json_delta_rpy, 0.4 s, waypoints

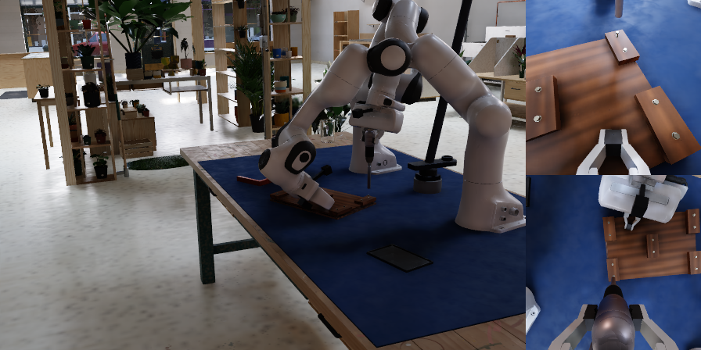R 276 60 231, 34 12 -93, 34 -94 0, 34. L 447 69 30, -77 -7 -64, -10 100 0, 0. Camera 1181 1678 610, -30 -92 -26, -95 32 -3

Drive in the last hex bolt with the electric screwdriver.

{"right": {"position": {"x": -0.3, "y": -0.2, "z": -1.8}, "rotation": {"roll": -0.2, "pitch": 0.2, "yaw": 0.5}, "grip": 0.00}, "left": {"position": {"x": -1.1, "y": 1.3, "z": -4.0}, "rotation": {"roll": 0.0, "pitch": 0.1, "yaw": -0.6}}}
